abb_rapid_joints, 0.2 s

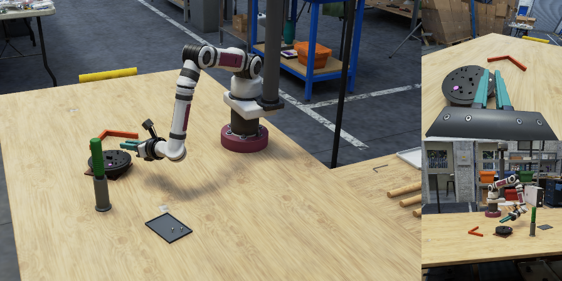R joints -32 63 98 -105 95 -47, 430 -3 840, 39 -89 -25, -92 -40 0, 12. Camera 764 1471 1605, -35 -82 -45, -92 40 -1
MoveAbsJ [-32.1,63.3,98.5,-105.4,94.6,-46.9], vmax, fine, tool0;
g_MoveTo 12.2;

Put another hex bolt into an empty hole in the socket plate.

MoveAbsJ [-33.0,62.5,97.3,-102.6,93.9,-47.6], vmax, fine, tool0;
g_MoveTo 17.2;
